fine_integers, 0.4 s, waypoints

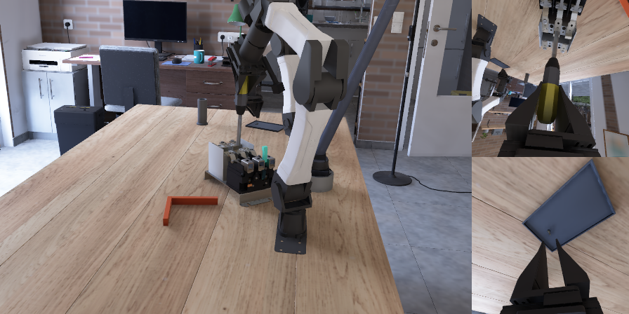R 235 -613 807, 2 -3 -100, -66 75 -3, 21. L 212 77 1046, 37 -53 -76, 82 58 0, 30. Camera 65 1336 1302, 12 -94 -33, -99 -14 3
23544,-61277,80744,-11048,29326,-476,2065,21160,7672,104616,11445,22056,-4168,3008

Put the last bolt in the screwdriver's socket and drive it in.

23781,-61399,78961,-11580,29191,-130,1564,21159,7674,104619,11422,22046,-4180,2008
